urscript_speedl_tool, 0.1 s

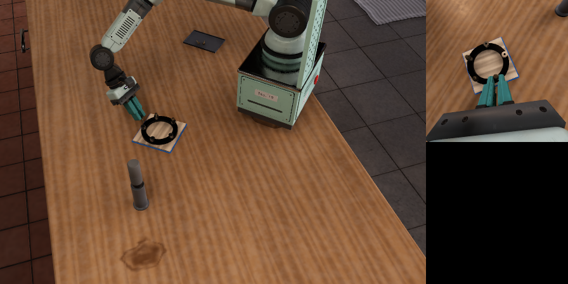R -242 1097 1086, 45 85 -28, -55 1 -83, 11. Camera 1928, 0 75 66, 100 0 0

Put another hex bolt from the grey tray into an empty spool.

speedl(in_tool([-0.015, 0.001, 0.030, 0.00, 0.00, 0.00]), a=5)
rq_move(255)
